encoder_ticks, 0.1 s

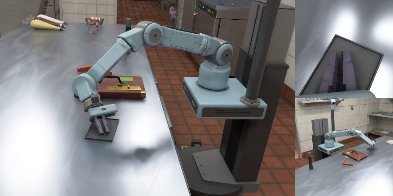R joints -23 69 9 58 32 76 40, 596 445 17, -34 75 -57, 91 42 0, 11. Torso joints 431. Base. Camera 579 1364 586, -13 -89 -43, -99 11 7
1790,2835,2151,2713,2414,2913,2502,11,431,0,0,2048

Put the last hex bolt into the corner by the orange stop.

1791,2835,2151,2712,2414,2915,2502,0,431,0,0,2048
